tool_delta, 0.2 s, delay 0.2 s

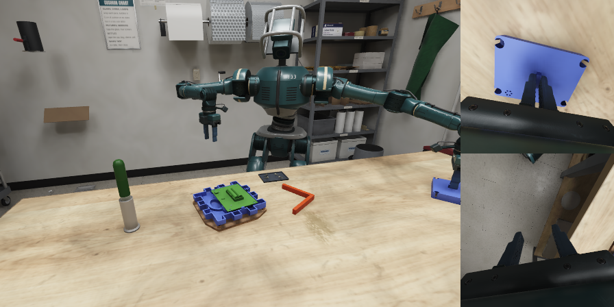R -104 326 1090, 0 100 0, 68 0 -73, 52. L 810 426 754, -1 100 0, 64 0 77, 8. Base. Camera 466, -1 35 94, 100 2 0

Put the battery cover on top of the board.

R500500500 L501500490500500500493 B500500500
